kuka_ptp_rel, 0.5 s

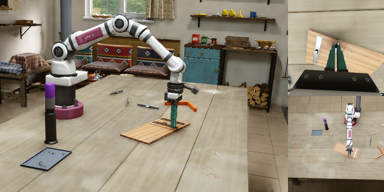R joints 1 58 71 -15 59 170, 508 -6 785, 1 1 -100, -12 -99 -1, 5. Camera 752 -1339 1242, -26 93 -25, 96 28 4

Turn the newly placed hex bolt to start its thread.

GRIP(0.0)
